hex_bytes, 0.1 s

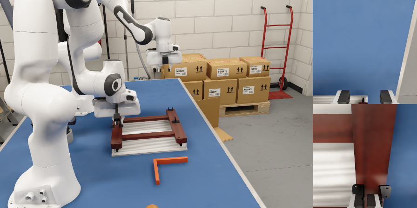R -186 538 1113, 0 100 1, -99 0 -11, 6. L 34 420 1542, 0 100 0, 99 0 11, 41. Camera 618, -1 38 93, 100 3 0

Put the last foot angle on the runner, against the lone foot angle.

7FF7FF7A7800800800E718008008008008008007C5
